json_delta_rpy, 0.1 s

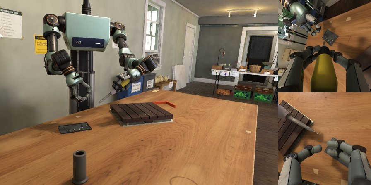R 613 -141 910, 27 45 -85, 56 -79 -24, 11, tips 0 -15 130, 12 14 131, -12 13 131. L 625 20 963, -2 -82 -58, -50 51 -70, 23, tips 0 21 145, 12 -18 146, -12 -21 146. Base. Camera 1579 -377 1168, -85 48 -21, 48 88 5

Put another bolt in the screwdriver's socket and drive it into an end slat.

{"right": {"position": {"x": 0.8, "y": -3.1, "z": -7.3}, "rotation": {"roll": -3.9, "pitch": -2.4, "yaw": 7.0}, "grip": 0.00, "thumb": {"thumb_x": 0.0, "thumb_y": 4.1, "thumb_z": -2.0}, "index": {"index_x": 0.0, "index_y": -3.0, "index_z": -2.0}, "middle": {"middle_x": 0.0, "middle_y": -3.0, "middle_z": -2.0}}, "left": {"position": {"x": 2.6, "y": 22.5, "z": 0.0}, "rotation": {"roll": 4.9, "pitch": -2.3, "yaw": -1.6}, "grip": 0.07}}
